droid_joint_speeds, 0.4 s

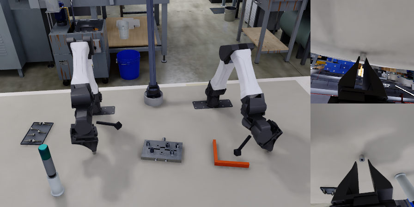R joints 4 8 114 56 101 80, 355 -271 39, 5 -19 -98, 97 24 0, 31. L joints -7 23 107 43 139 81, 415 445 20, -1 76 -65, -100 -3 -1, 15. Camera 1211 -80 847, -81 6 -58, 8 100 -1

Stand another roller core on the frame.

[0.00, 0.00, 0.00, 0.00, 0.00, 0.00, 0.59, -0.01, -0.07, -0.17, 0.22, -0.04, -0.01, 0.84]
